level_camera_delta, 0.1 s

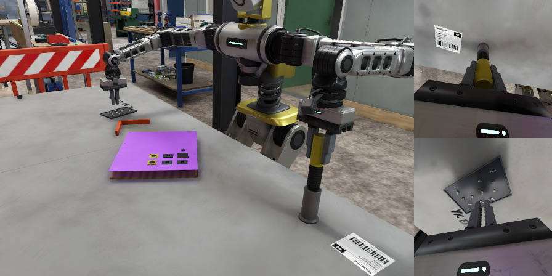R -438 430 1452, -7 99 13, -82 2 -58, 9. L 253 314 641, -1 100 -2, -55 1 84, 30. Base. Camera 485, 0 39 92, 100 0 0

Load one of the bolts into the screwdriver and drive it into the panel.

R500515501501508502501 L500500501501500500490 B500500500
